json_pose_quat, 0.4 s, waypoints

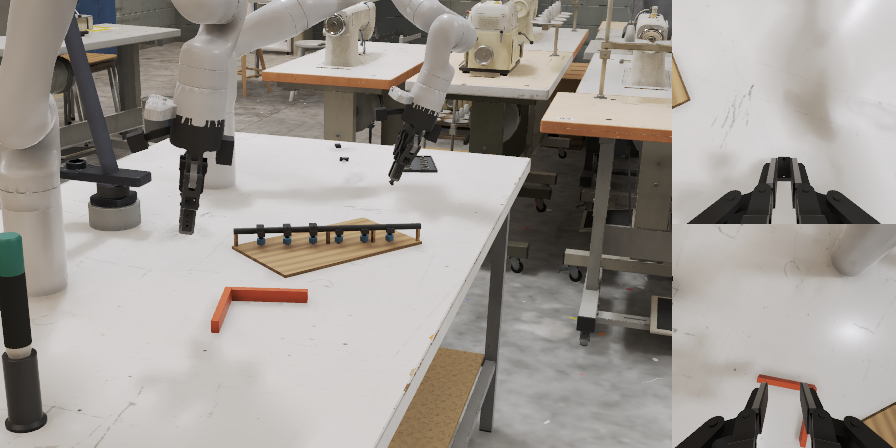R 349 -357 926, -13 -6 -99, -46 89 1, 34. L 475 377 827, -32 -15 -94, -44 90 0, 13. Camera 946 -1486 1326, -30 90 -31, 95 32 1
{"right": {"position": [0.349, -0.357, 0.926], "rotation": [0.070, 0.234, -0.970, 0.013], "gripper": 0.034}, "left": {"position": [0.475, 0.377, 0.827], "rotation": [0.176, 0.221, -0.959, 0.040], "gripper": 0.013}}

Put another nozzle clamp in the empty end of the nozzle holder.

{"right": {"position": [0.348, -0.442, 0.931], "rotation": [0.020, 0.235, -0.972, 0.009]}, "left": {"position": [0.474, 0.365, 0.822], "rotation": [0.269, 0.318, -0.904, 0.094], "gripper": 0.006}}
